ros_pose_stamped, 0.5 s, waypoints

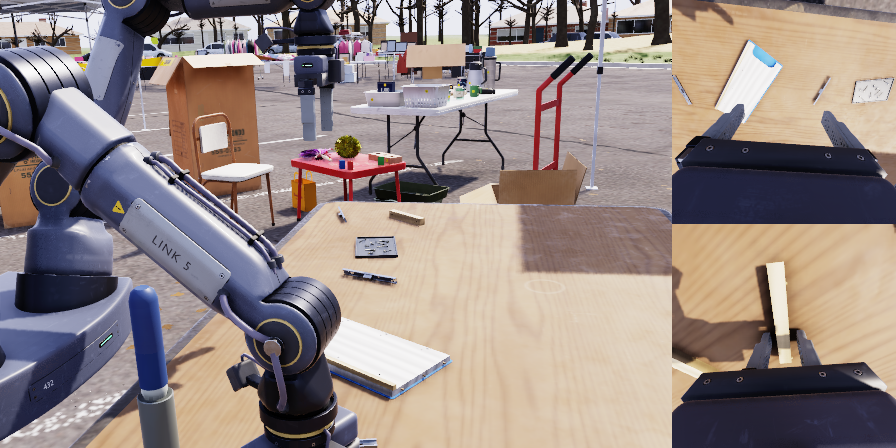R 589 -267 776, 0 -1 -100, 49 87 -1, 35. L 468 316 1092, 0 0 -100, 0 100 0, 110. Base. Camera 748 -757 1231, -22 94 -27, 97 22 -4
right_pose: {position: {x: 0.5893, y: -0.2672, z: 0.7762}, orientation: {x: -0.254, y: -0.967, z: 0.004, w: 0.001}}
right_gripper: {position: 0.0354}
left_pose: {position: {x: 0.4683, y: 0.3157, z: 1.0916}, orientation: {x: 0.000, y: -1.000, z: 0.000, w: 0.002}}
left_gripper: {position: 0.1100}
base: {forward: 0.0000, left: 0.0000, turn_left: 0.000}

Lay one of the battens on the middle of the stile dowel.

right_pose: {position: {x: 0.5892, y: -0.2666, z: 0.7784}, orientation: {x: -0.254, y: -0.967, z: 0.004, w: 0.001}}
right_gripper: {position: 0.0001}
left_pose: {position: {x: 0.4678, y: 0.3104, z: 1.0898}, orientation: {x: 0.000, y: -1.000, z: 0.010, w: 0.003}}
left_gripper: {position: 0.0700}
